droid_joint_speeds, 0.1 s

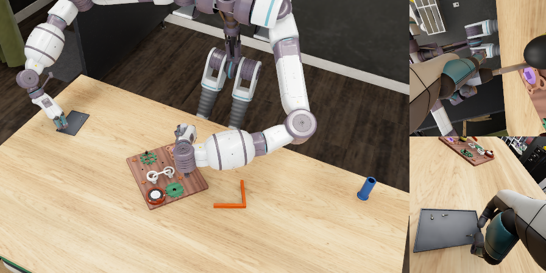R joints 86 72 -97 74 -46 57 92, 594 -564 790, -11 2 -99, 38 93 -2, 3, tips 24 41 133, 27 75 135, 9 54 93. L joints 75 34 -78 90 -42 92 10, 493 -30 916, -33 -87 -37, 94 -31 -10, 0, tips 84 -118 98, 31 -42 82, 7 -44 71. Torso joints 504. Base. Camera 1550 543 2149, -64 -26 -72, -43 90 5

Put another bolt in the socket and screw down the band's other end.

[0.03, 0.02, 0.01, 0.02, -0.01, 0.01, 0.02, 0.98, 0.000, 0.000, 0.000, 0.000, 0.000, 0.000, 0.000, 0.000, 0.000, 0.09, 0.02, -0.11, 0.01, 0.06, -0.05, -0.04, 1.00, 0.000, 0.000, 0.000, 0.000, 0.000, 0.000, 0.000, 0.000, 0.000, -0.008, 0.000, 0.000, 0.00]
